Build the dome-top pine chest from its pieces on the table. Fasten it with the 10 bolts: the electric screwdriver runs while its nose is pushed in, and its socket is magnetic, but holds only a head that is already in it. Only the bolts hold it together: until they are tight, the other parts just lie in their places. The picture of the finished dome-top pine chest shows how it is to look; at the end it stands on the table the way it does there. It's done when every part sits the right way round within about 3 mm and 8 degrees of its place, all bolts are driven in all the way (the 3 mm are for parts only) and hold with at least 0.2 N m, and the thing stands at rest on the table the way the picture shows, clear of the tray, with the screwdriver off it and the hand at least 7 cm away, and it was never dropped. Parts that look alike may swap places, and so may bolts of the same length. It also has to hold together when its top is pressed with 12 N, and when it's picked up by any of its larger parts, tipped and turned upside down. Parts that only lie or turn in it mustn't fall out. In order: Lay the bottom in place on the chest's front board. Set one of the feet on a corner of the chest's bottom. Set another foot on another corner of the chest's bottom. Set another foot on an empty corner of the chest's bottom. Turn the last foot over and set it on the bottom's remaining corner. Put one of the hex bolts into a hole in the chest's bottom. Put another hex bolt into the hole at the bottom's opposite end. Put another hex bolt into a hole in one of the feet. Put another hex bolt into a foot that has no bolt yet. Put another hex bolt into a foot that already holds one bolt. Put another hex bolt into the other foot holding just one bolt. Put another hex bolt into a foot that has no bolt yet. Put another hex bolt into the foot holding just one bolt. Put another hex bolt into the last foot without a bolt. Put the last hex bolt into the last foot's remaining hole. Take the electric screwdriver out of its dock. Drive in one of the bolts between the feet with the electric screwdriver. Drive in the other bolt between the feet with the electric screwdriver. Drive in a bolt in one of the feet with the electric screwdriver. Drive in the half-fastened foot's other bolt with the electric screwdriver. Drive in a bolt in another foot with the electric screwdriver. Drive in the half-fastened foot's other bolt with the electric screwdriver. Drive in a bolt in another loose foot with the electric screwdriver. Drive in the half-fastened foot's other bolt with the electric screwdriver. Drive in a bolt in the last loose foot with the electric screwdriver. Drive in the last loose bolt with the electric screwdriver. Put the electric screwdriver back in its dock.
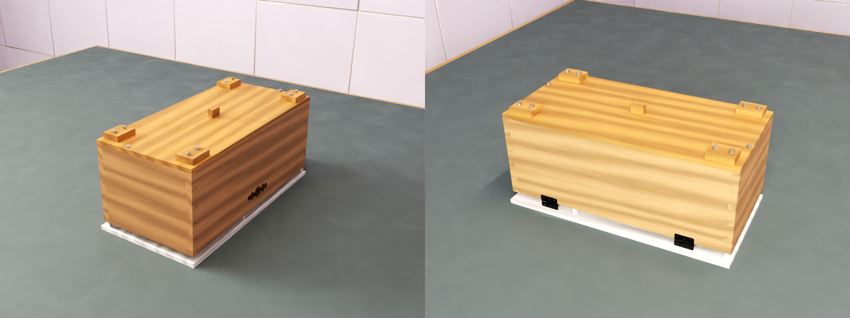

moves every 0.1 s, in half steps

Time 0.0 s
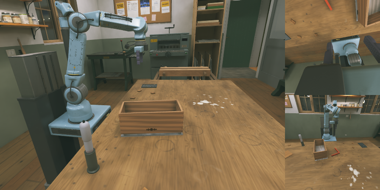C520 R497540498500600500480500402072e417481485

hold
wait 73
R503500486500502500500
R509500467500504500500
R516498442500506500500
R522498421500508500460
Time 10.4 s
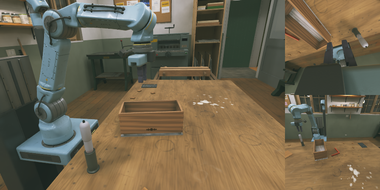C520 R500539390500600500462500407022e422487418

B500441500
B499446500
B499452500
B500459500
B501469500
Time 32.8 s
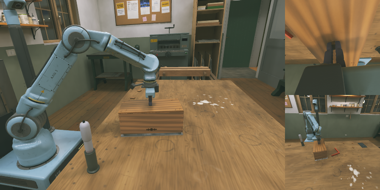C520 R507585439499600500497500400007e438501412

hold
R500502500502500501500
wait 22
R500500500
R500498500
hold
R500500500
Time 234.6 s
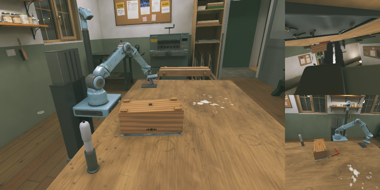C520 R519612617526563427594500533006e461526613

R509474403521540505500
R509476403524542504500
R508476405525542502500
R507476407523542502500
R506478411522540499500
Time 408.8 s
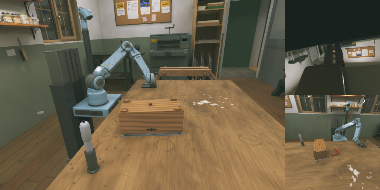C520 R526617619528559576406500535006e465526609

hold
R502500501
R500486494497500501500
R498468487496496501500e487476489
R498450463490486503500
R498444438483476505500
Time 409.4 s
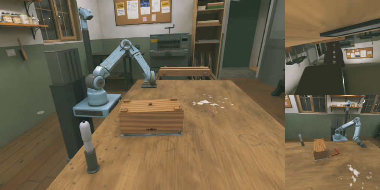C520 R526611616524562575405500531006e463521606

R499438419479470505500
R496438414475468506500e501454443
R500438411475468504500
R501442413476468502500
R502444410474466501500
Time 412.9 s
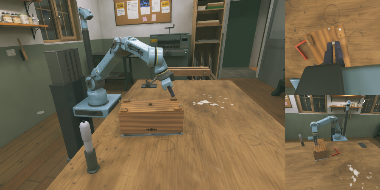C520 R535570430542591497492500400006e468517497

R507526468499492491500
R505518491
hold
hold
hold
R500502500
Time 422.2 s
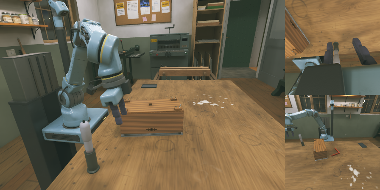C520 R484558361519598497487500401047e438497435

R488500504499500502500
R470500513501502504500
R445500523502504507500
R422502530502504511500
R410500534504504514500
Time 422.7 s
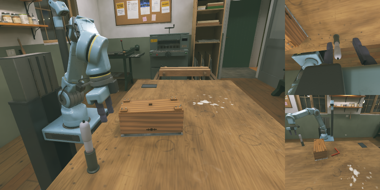C520 R470558367512599498484500401047e432492440

R405498535503504516500
R410498532503504516500
R420498529502504513500
R440506521502504511500
R463514515
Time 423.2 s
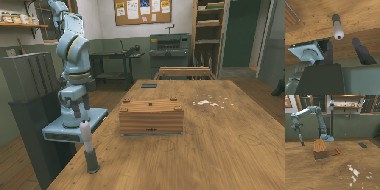C520 R449559374501600500480500402047e421486447

R485516507
hold
hold
hold
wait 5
R503514499
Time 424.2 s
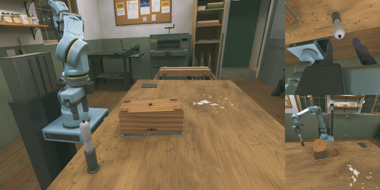C520 R448560375500600500480500402047e421485448

R503534499
R503552499
R500562500e527512488
R498564499
R499558497
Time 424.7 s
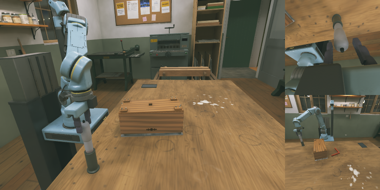C520 R448574374500600500480500402047e426488445

R498542495
R498524495
R499508497
hold
R500500500499500502460
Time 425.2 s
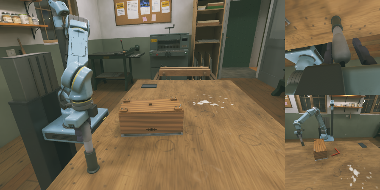C520 R448580373500600500480500402047e429490442

R500500500499500502460
R500500500500500500460
R500500500500500500464
hold
hold
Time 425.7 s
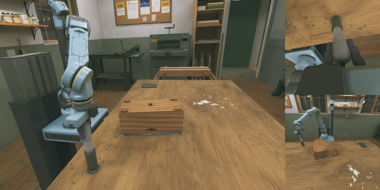C520 R448580374500600500480500402034e429490442

hold
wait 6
R500496500
R500486500e500486500
R500470500e500470500
R500458500e501460498
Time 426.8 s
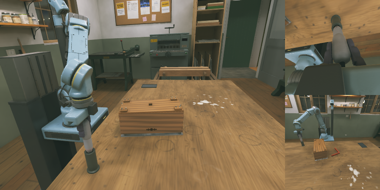C520 R448577373499600500480500402034e429487442

R500452500e501454498
R500444500e501444498
R500438500e501436498
R500432500e503428497
R500430500e506418494
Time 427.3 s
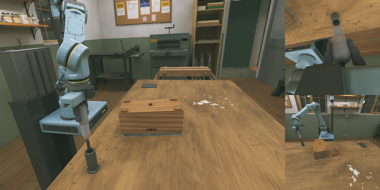C520 R448561373499600500480500402034e428474443

R500428500e510410491
R498430499e513402488
R498432499e516396484
R500436500e519390481
R500444500e522390478
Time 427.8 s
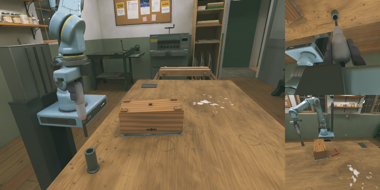C520 R448543373499600500480500402034e426460445

R500452500e525392477
R500460500e525400477
R499472502e525412477
R500484500e524426479
Re521444482
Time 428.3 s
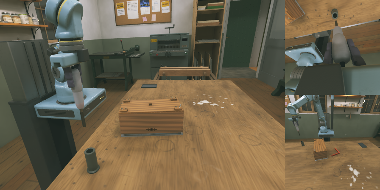C520 R448534373499600500480500402034e427448444

Re515460486
R499498502
hold
hold
hold
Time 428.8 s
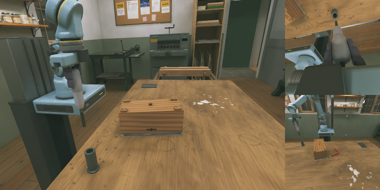C520 R448534373499600500480500402034e429444442

hold
hold
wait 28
R504496508
R509494522
R520494545
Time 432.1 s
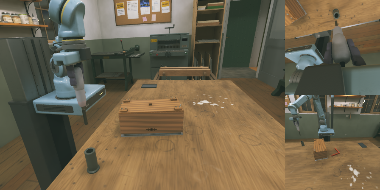C520 R449533376500600500480500402034e428443444

R529496568
R534496584
R533496594
R529498597
R530500595
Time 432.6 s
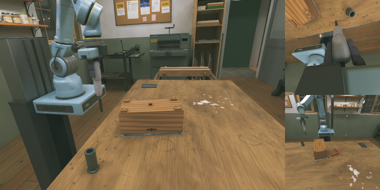C520 R458533401499600499480499402034e421438457

R533504594
R533506592
R531508592
R532510596e490490528
R530510595
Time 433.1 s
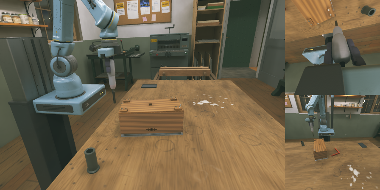C520 R467535427499600499480499402034e415435465

R530508591
R528506584
R527506580
R523508561
R514510539
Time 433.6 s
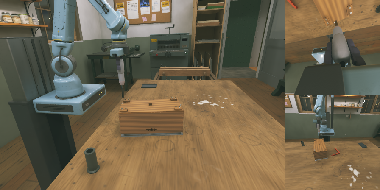C520 R473538448499600500480499402034e415434471

R508508520
hold
hold
hold
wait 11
R489504500
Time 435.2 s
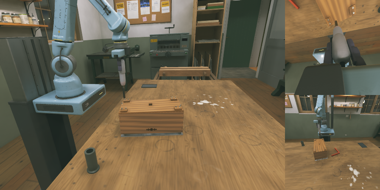C520 R474539449499600500480500402034e416435472

R476514502
R476520502
R489522500
R498520499
R500514500
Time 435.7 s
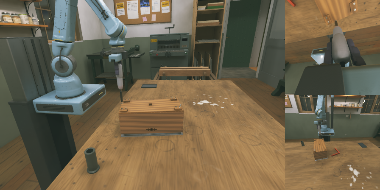C520 R470544449500600500480500402034e418435471

R497512501
R500512500
R500510500
R500506500500500500500
hold
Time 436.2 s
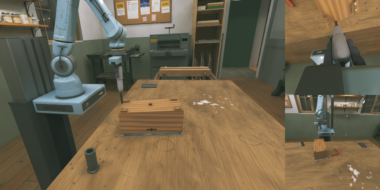C520 R470547449500600500480500402034e420436472

hold
hold
hold
hold
hold
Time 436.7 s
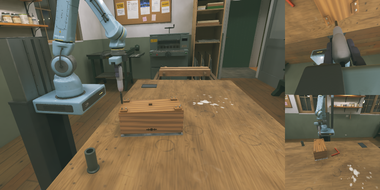C520 R470547450500600500480500402034e420436472

hold
hold
R500504500
hold
R500506500
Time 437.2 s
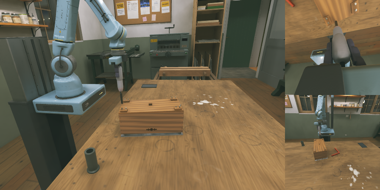C520 R470547450500600500480500402034e420436472

hold
hold
hold
hold
R500506500
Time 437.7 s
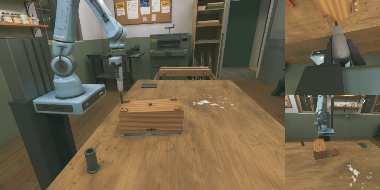C520 R470547450500600500480500402034e420436472

hold
hold
hold
hold
R500506500
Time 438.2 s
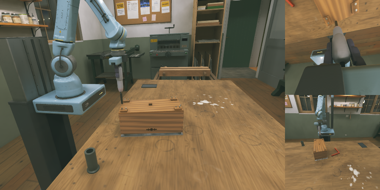C520 R470547450500600500480500402034e420436472

hold
hold
hold
hold
R498506499
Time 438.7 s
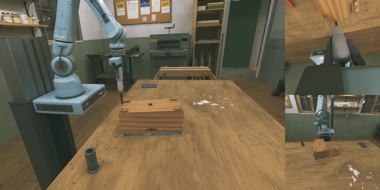C520 R470548450500600500480500402034e420436472

hold
hold
hold
R500506500
hold
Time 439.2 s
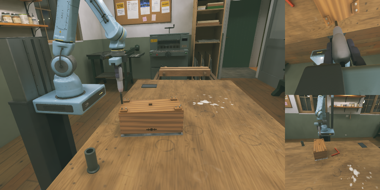C520 R470548450500600500480500402034e420436472

hold
hold
hold
R500506500
hold
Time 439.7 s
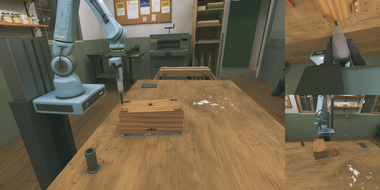C520 R470548450500600500480500402034e421436472

hold
hold
R500506500
hold
hold
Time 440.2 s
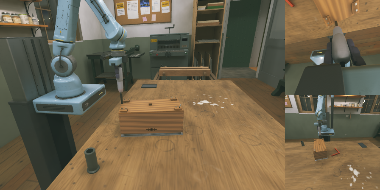C520 R470548450500600500480500402034e421436472

hold
hold
hold
Re492500461
hold
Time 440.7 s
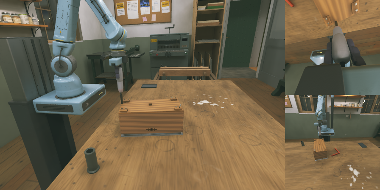C520 R470548450500600499481499402034e421436470

R499504497
hold
hold
R500506500
hold
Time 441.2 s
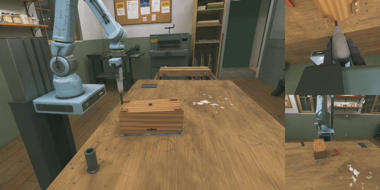C520 R470548449500600500480500402034e420436467

hold
hold
hold
hold
hold
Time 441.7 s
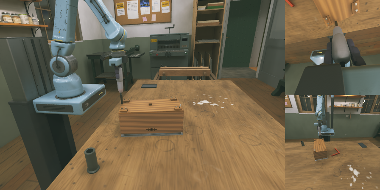C520 R470548449500600500481500402034e420436467

hold
hold
hold
hold
hold
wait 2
